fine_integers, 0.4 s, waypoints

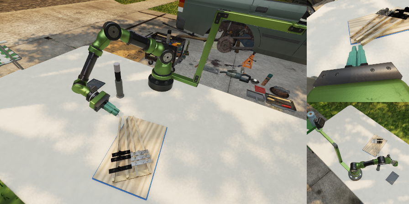R 379 -72 29, -8 92 -39, 100 8 0, 6. Camera 721 275 562, -66 -29 -69, -47 88 8
37949,-7154,2880,-14258,-15408,-9436,603

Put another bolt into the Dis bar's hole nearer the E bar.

41070,-3745,7135,-15492,-16955,-8227,0
